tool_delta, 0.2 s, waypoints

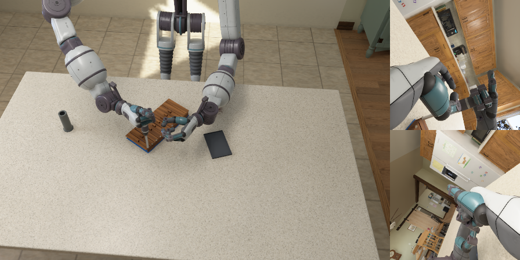R -131 1127 1009, 99 -1 14, 14 3 -99, 0, tips 85 117 98, 32 44 79, 7 42 72. L -135 1195 985, -98 -18 -7, -6 -8 100, 1, tips 24 -43 133, 27 -74 135, 8 -54 92. Base. Camera 1376, 1 77 63, 100 -1 0

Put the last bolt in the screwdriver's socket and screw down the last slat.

R500500500499500500500t499501500i500502497m500504497 L500500500500500500499t500500500i500501500m500500500
